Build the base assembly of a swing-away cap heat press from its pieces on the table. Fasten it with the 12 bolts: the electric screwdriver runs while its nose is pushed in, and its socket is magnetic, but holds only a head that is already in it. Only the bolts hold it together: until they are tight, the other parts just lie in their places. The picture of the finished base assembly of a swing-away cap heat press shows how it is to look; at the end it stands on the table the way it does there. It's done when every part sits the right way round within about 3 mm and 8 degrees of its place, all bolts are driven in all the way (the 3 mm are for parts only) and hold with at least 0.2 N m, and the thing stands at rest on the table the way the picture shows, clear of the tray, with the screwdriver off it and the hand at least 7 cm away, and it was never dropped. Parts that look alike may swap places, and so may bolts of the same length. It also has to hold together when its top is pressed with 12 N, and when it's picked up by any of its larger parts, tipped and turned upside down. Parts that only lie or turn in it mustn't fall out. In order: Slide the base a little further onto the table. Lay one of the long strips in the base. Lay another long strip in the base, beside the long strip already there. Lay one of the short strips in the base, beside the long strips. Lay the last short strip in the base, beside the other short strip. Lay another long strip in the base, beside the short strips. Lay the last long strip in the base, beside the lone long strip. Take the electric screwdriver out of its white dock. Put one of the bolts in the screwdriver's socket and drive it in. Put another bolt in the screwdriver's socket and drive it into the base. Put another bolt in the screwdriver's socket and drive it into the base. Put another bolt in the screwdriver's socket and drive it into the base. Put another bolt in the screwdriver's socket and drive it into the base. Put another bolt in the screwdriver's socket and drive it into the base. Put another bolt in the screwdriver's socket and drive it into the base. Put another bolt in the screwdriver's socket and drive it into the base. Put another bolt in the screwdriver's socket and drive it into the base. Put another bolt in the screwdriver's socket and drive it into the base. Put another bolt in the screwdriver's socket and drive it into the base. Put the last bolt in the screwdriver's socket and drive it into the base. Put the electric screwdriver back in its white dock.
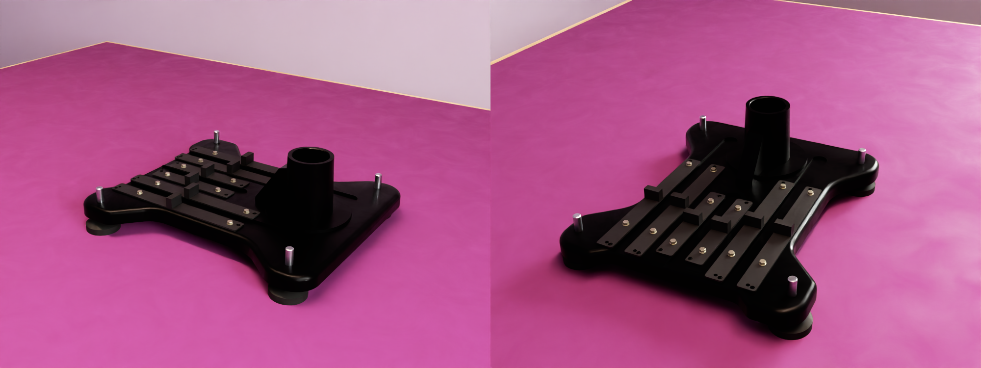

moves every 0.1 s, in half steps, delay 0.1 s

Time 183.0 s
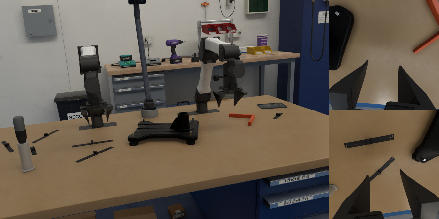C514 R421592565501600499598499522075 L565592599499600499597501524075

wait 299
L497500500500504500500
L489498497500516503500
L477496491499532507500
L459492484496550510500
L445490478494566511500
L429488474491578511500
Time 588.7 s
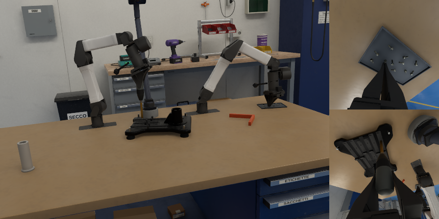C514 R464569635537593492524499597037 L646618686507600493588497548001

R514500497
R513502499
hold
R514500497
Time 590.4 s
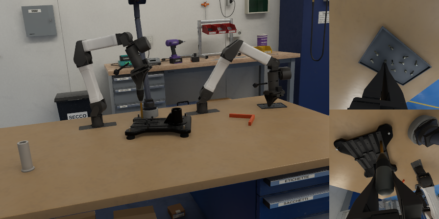C514 R463569635537593492523499597037 L646618686507600493588497548001

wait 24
R514500497 L500496497500498500500
R510500496500500494500 L490480490497494503500
R507502499 L485468467493486504500
R506504500500498497500 L484462435486478506500
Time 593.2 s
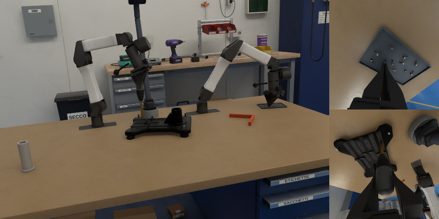C514 R463569635537593492524499597037 L646616685507600493587497548001

R504510501501498499500 L481468401480472506500
R501514501 L478482373476470504500
R499516501501498501500 L471490360475468505500
R496516501 L470494356474468508500
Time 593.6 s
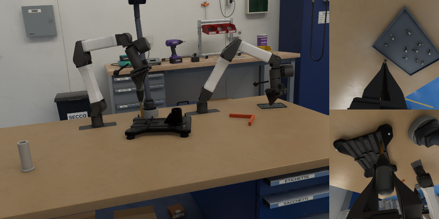C514 R463570635538592492524499597037 L644613670506599486583503556001

L466494357474470511500
L460492357476470513500
R499512501501498504500 L453492358477472514500
L447492361477472517500
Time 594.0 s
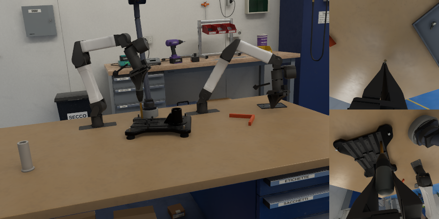C514 R462571635538592492524499597037 L638613649503597477577513563001

L440490362479472518500
L433486364480472520500
L426484368480474522500
L423482374481474524500
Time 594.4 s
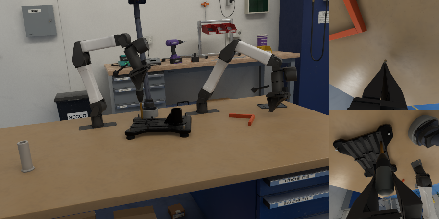C514 R462571635538592492524499597037 L629612630497595469569524568001

L416480378483474525500
L413478381486476528500
L408476383487476530500
L402478389488476531500
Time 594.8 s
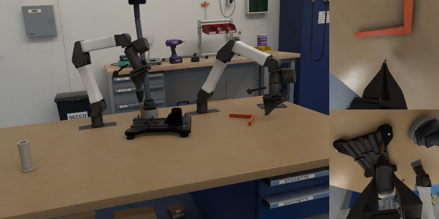C514 R463571635538592492524499597037 L616610613489592463561536571001

L398478393490476532500
L396476397491476534500
L395476402494478534500
L392476404494478534500
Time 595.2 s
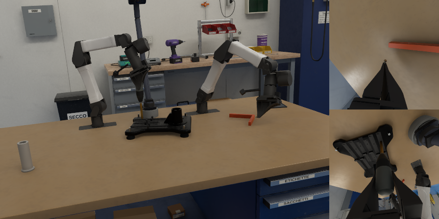C514 R463571635538592492524499597037 L601608599479589459550546574001

L388474411497480537500
L382472417498480538500
L379468423501480538500
L376466426504480538500
